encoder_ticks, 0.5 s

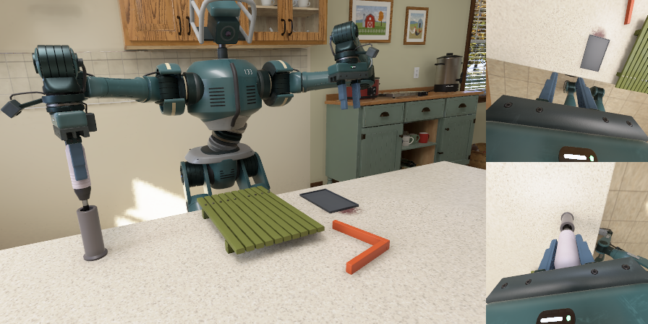R joints 100 65 -93 73 -87 97 -97, 497 -477 189, 0 0 -100, -97 -26 0, 33. L joints 91 59 -65 114 -87 108 -125, 423 264 263, 17 0 -99, 0 -100 0, 36. Torso joints 319. Base. Camera 1165 -380 343, -90 35 -25, 37 93 -5
3188,2784,987,2878,1054,3149,950,33,3084,2720,1310,3348,1060,3275,622,36,319,0,0,2048

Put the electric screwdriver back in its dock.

3167,2791,985,2889,1051,3125,954,0,3084,2720,1310,3349,1060,3275,622,36,319,0,0,2048
